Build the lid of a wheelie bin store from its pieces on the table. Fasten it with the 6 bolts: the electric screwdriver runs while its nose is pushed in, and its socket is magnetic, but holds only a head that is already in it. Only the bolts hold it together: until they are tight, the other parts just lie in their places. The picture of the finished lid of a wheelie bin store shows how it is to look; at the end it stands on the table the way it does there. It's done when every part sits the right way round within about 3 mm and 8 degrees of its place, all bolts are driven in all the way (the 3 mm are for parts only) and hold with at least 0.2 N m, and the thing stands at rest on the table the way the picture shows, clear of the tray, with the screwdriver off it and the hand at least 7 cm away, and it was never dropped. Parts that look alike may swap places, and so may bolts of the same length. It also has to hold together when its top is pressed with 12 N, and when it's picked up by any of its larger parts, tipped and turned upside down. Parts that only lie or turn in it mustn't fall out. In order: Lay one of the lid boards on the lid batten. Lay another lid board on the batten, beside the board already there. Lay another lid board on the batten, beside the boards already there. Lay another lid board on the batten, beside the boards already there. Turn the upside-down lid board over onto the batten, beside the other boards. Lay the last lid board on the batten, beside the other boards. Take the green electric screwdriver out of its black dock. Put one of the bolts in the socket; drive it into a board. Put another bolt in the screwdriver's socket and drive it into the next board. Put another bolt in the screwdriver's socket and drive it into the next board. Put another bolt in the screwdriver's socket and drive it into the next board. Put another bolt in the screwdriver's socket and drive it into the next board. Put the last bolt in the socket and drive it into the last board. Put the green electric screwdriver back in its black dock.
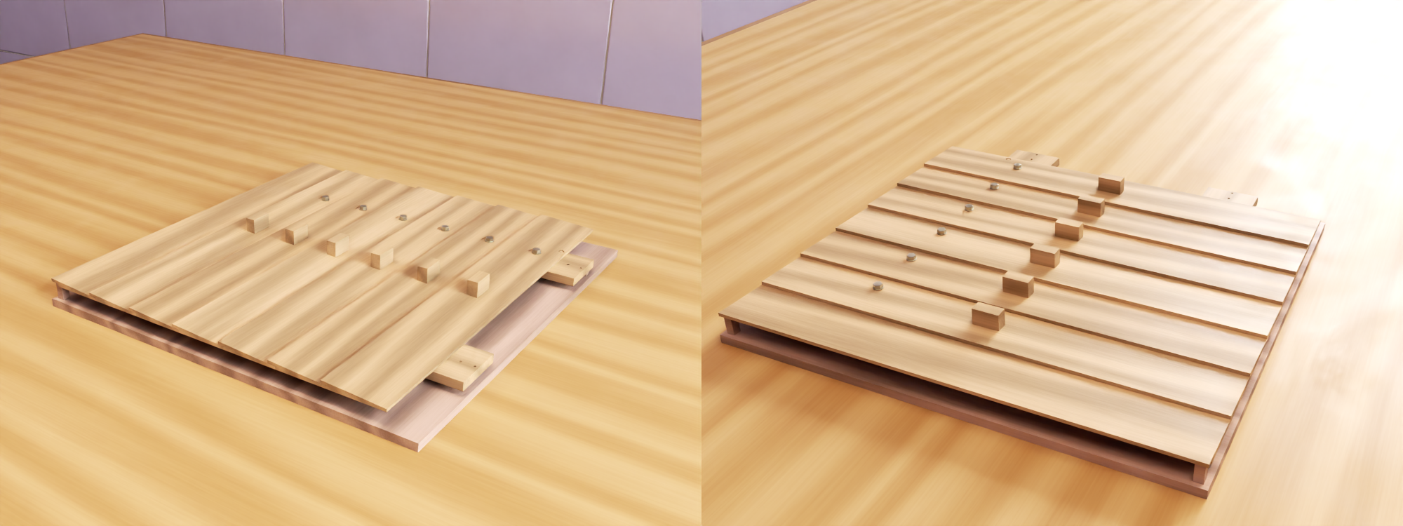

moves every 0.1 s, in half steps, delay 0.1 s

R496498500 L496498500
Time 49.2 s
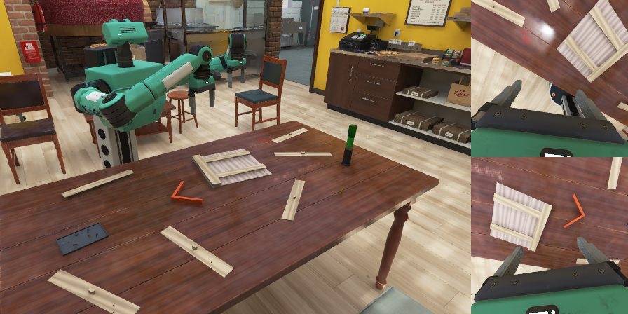C526 R465598561500600500445500416110e396582512 L499597665500600500445500416110e484582747

hold
hold
R498498499 L498498499
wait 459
L500500500
L507504504500502500500
L519512510500508500500e492496511
L534522518500514500500
L551526524501518498500
L564530529501524498486
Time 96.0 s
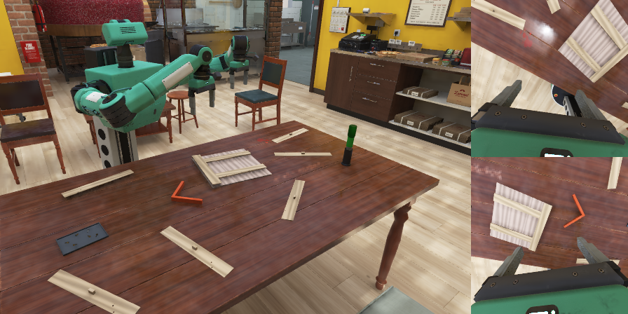C526 R465598561500600500445500416110e396583512 L505600668499600500440500420110e482583750

L574528532500530500500
L579526535500532500467
L582524537499536497500e498506504
L582520537499540497482
L582516538501542498500
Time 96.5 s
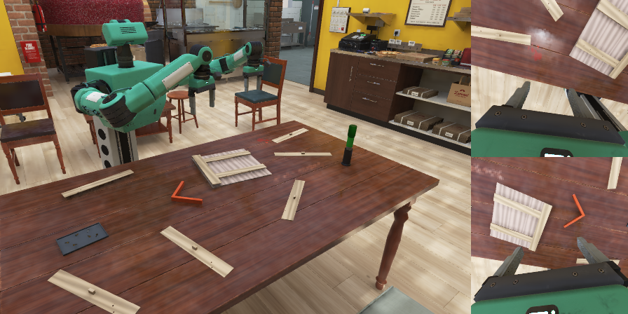C526 R465598561500600500445500416110e396583512 L525608677500600500419499441067e481586752

L582516538501544498482
L582518537501546498500
L582520534501546498488
L580524533501548498500
L580528533499548497500e516498474
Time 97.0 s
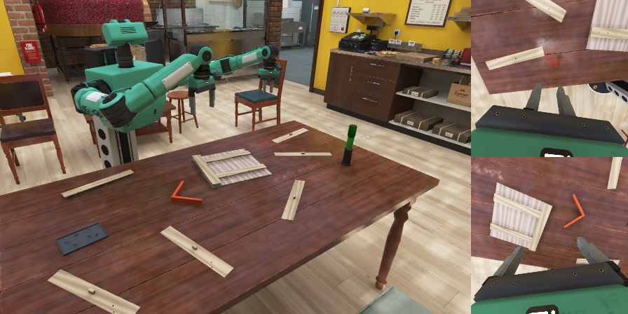C526 R465598561500600500445500416110e396583512 L547614688499600500403499477028e484588748

L577530534499548497500
L576532536501548498500
L572538531501546498500
L569546527501546498503
L564558525499546497500
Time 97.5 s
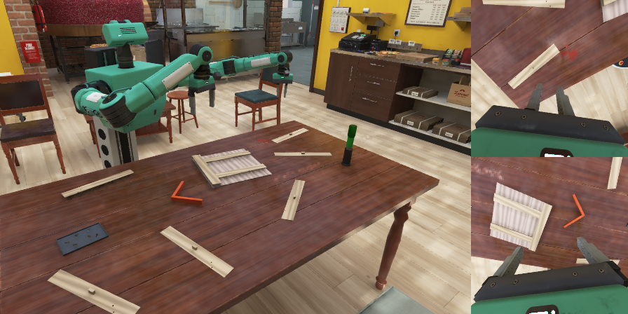C526 R465598561500600500445500416110e396583512 L567623697499600500402499520028e489589741

L560568523499546497496
L554578522501544498500
L544584519501542498500e519522456
L534586513499538497500
L527586509499534497500
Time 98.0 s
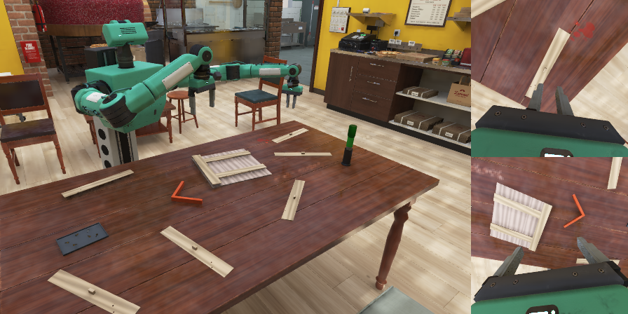C526 R465598561500600500445500416110e396583512 L582643704499600500417499556026e493594732

L520582506501528498500
L514574503501522498500
L508562502501516498500
L504550502499510497500
L501536503500506500500
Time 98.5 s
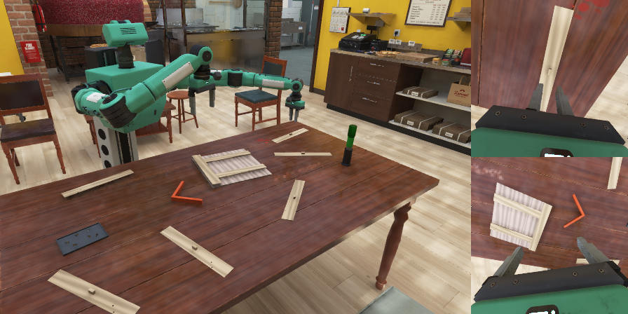C526 R465598561500600500445500416110e396583512 L586663705499600500431500572026e495602726

L499522502500504500500
L496510498
hold
hold
hold
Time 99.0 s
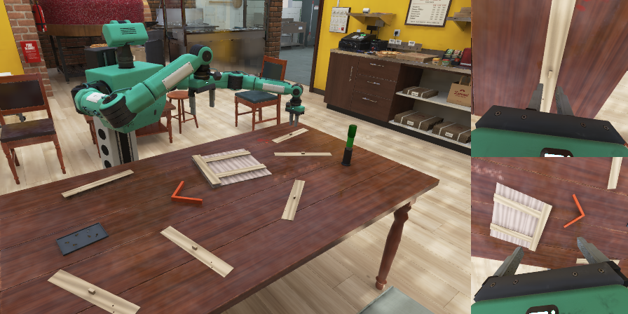C526 R465598561500600500445500416110e396583512 L587668706499600500433500574026e496604724

hold
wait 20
L496500500
L495508497
L491518495501500498503
L489532492
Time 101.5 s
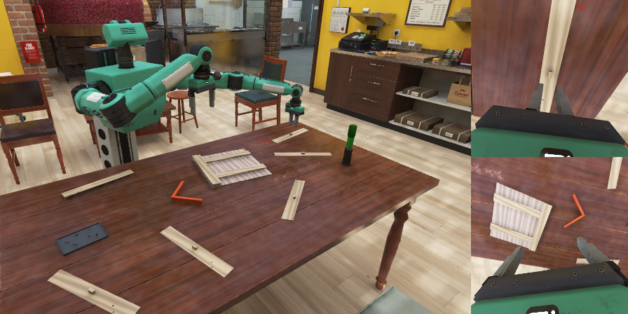C526 R465598561500600500445500416110e396583512 L586670705500600500433500574026e495605725

L489544492
L490546493
L491540495498502499503
L493526496498502499495
L494514499500500500500
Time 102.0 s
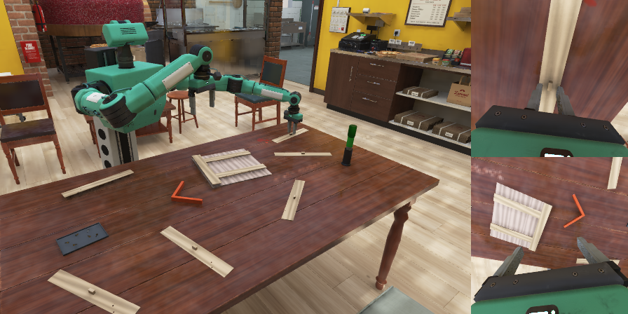C526 R465598561500600500445500416110e396583512 L585681704500600500433501574027e495610725

hold
hold
L497496501500500500476
hold
hold
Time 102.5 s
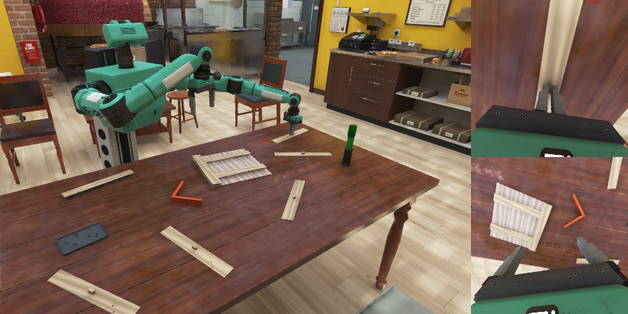C526 R465598561500600500445500416110e396583512 L585682704500600500433500574007e495610724

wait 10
L496492500
L494488499
L489478492
L480468483
L466460471500496500500
L454456462500492500500
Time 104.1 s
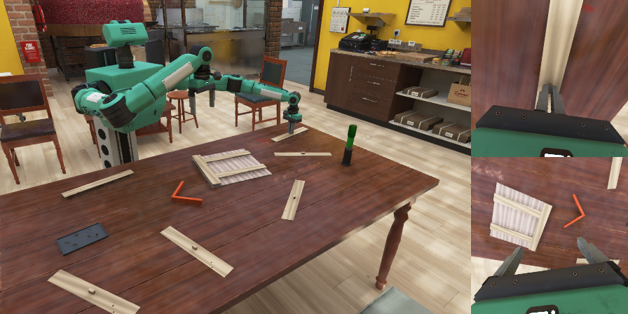C526 R465598561500600500445500416110e396583512 L582677701500600500433500574007e493608730

L441458449500490500500e488478536
L432462440500486500500
L427468432499482502500
L426474430499480502500
L424478430499478502500
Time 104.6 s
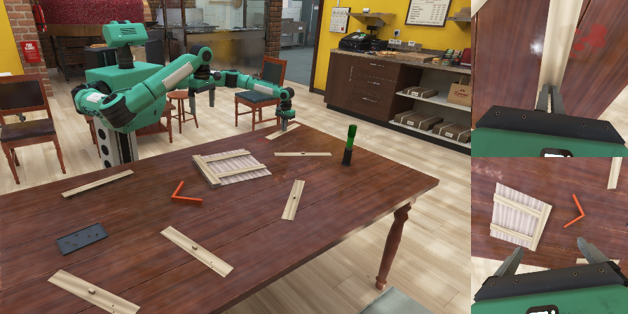C526 R465598561500600500445500416110e396583512 L567669686501600500424500565007e489604739

L422480430499476502500
L423482428499474502500e502494496
L421486427500474500500
L421488427500472500500
L421490427499472502500
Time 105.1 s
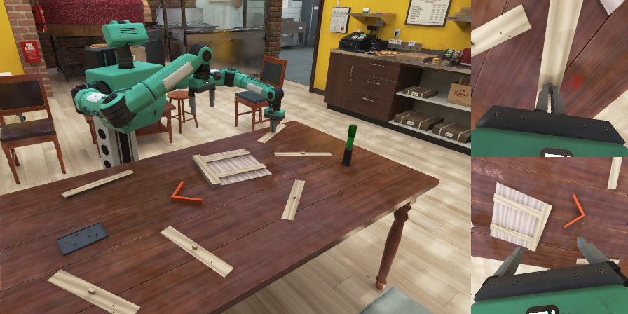C526 R465598561500600500445500416110e396583512 L548665668501600500412501547007e489603740

L423490428499472502500
L422492425499470502500e514498469
L422494425500468500500
L423494423500468500500
L422498425500470500500
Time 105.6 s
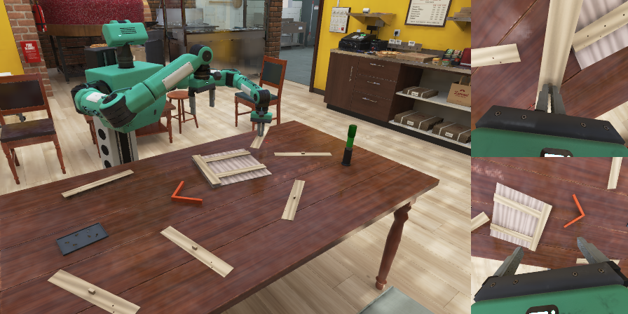C526 R465598561500600500445500416110e396583512 L529663648501600500402501521007e492603732

L421500427499470502500
L423500428499470502500e518506444
L425500427500472500500
L424498426500472500500
L422498430500472500500
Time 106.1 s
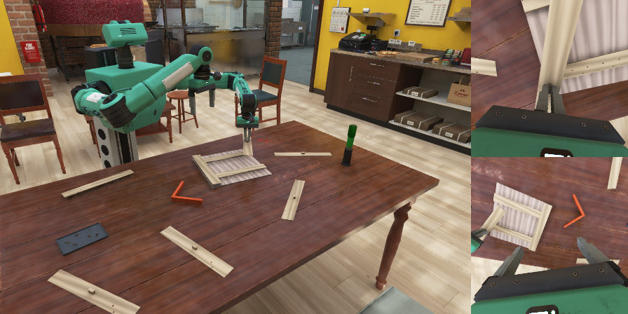C526 R465598561500600500445500416110e396583513 L510664629500600500400500495007e497605719

L423500432500474500500
L424506430500476500500e510510426
L425510431500476500500
L425514431500478500500
L427516432500480500500
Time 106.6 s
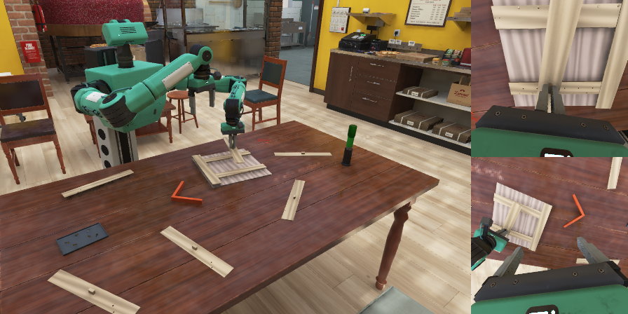C526 R465598561500600500445500416110e396582512 L491665610500600501404501472007e500609700

L432514435497482501500e497516424
L437518444497486501500
L444520452500490500500
L455520461500494500500
L465518468500496500500
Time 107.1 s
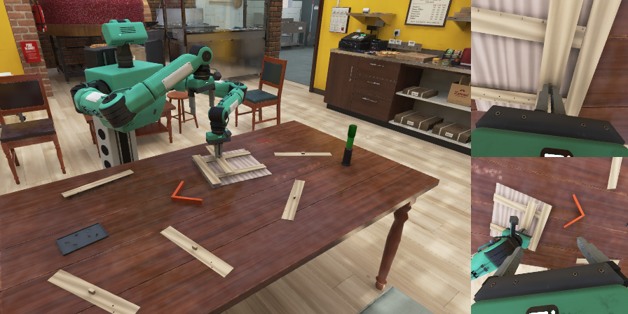C526 R465598561500600500445500416110e396582512 L476671594500600501409500459007e499613683

L477514479
L485508490498498499500
L493504496
hold
hold
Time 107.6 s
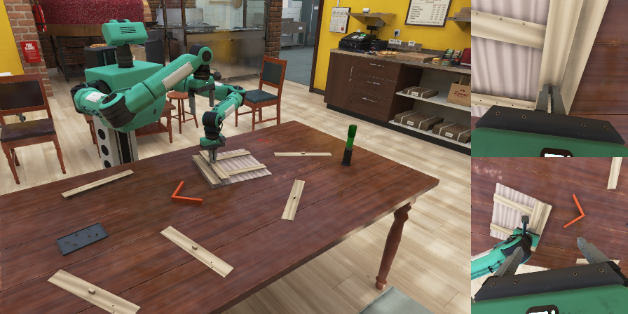C526 R465598561500600500445500416110e396582512 L471674590500600500410500457007e498615679

hold
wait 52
L497504496
L497512494
L496514495
L496510498
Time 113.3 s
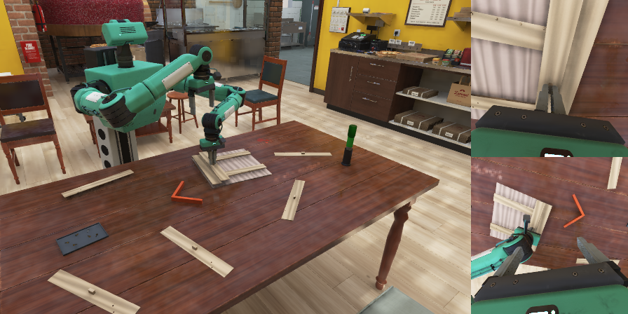C526 R465598560500600500445500416110e396582512 L471676589500600500409500458007e497616678

L500506500
L502504501
L501502503
L498500504
L495498504
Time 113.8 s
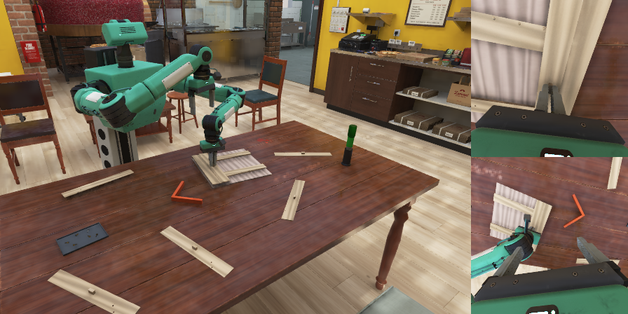C526 R465598561500600500445500416110e396582512 L471677589500600500409500458007e497617678

L495498502
hold
L496500498
L497498496
L499498497
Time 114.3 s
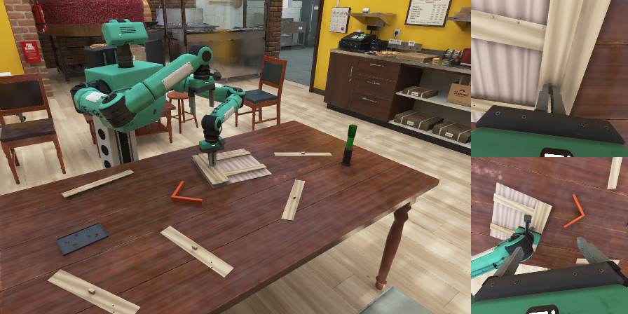C526 R465598561500600500445500416110e396582512 L471677589500600500409500458007e497617678

L501500498
L502502501
L501504503
L500506504
L498504504
L498502504
hold
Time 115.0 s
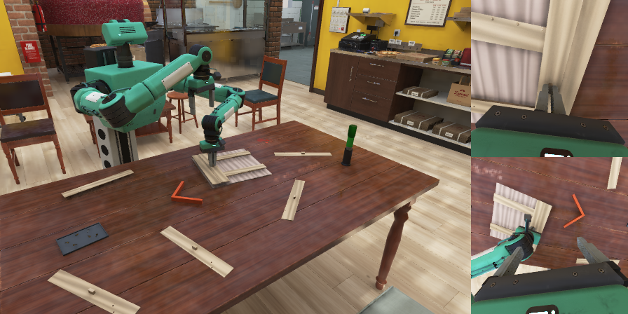C526 R465598560500600500445500416110e396582512 L471677589500600500409500458007e497617678

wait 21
L498500504
L498498504
L500494504
hold
L499498502
L496500503e502496496
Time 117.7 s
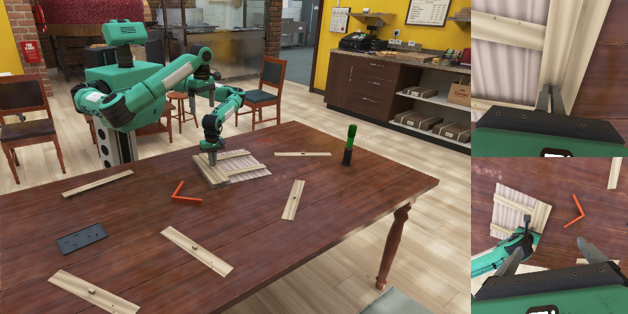C526 R465598561500600500445500416110e396582512 L471677589500600500409500458007e497617678

L495500502
L496498498
L497498496
L499498497
L503498499
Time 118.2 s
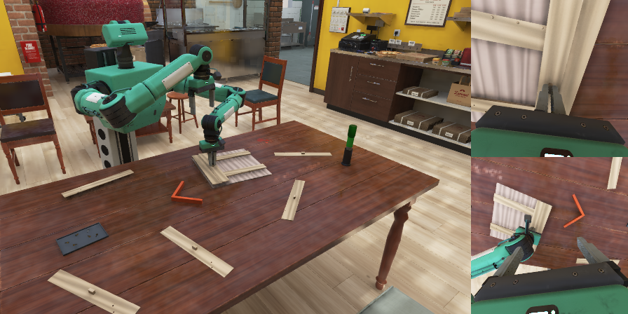C526 R465598561500600500445500416110e396583513 L471677589500600500409500458007e498617678

L504500502
L503500504
L497502505
hold
L496504503
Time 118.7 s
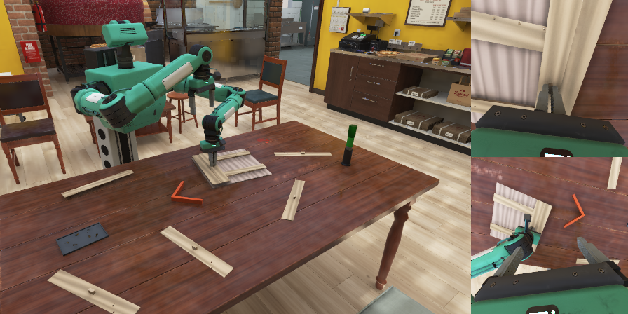C526 R465598561500600500445500416110e396583513 L471677589500600500409500458007e498617678

L497506501
L497502501
L497498501
hold
hold
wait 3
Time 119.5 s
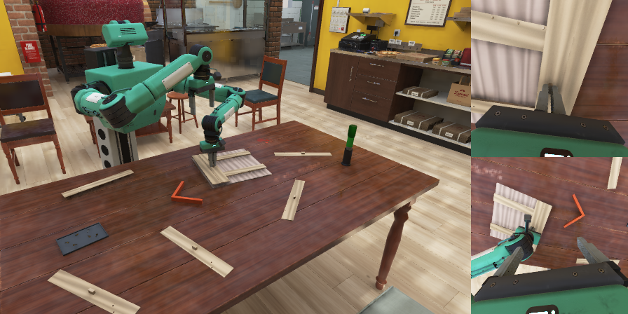C526 R465598561500600500445500416110e396583513 L471678589500600500409500458007e498617678

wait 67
L497498501500500500515
hold
hold
L499498502
R495500497e495496497 L499496502
R491504491500504500500 L499490502
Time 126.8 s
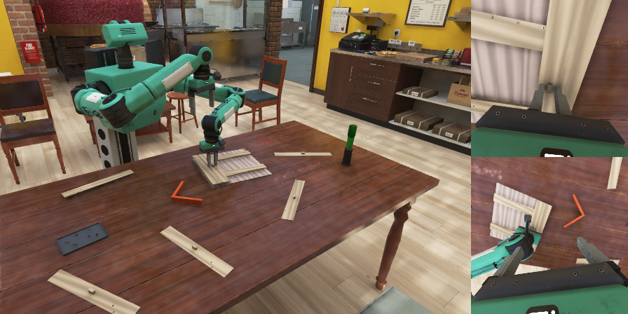C526 R465598560500600500445500416110e396582512 L471678589500600500409500458022e498617678

R483508477500508500500e470486480 L499476502
R470514459500514500500e448474466 L500460500
R456518441500520500500e426464456 L500444500500498500500
R447524429500526500500e410460457 L502432501500496500500
R443524418500534500494e399454460 L508422502500492500500
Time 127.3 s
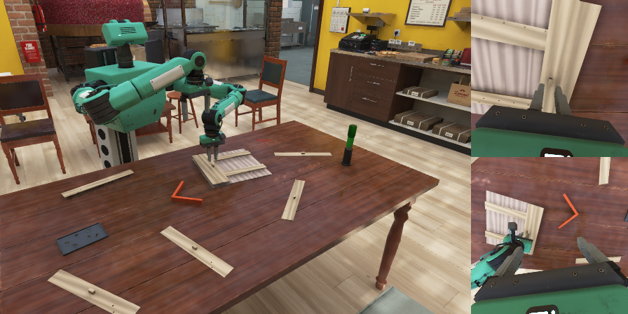C526 R457603548500600500434500425110e381575503 L472667589500600500410500456022e499611678

R443520411500540500500e400464466 L511412501500486500500
R442514408501542498482 L515406501500484500500
R441516406500544500500 L521406502502482501500
R440516408500546500487e424516473 L531412505502480501500e503452506
R442514413500548500500 L543418509500478500500
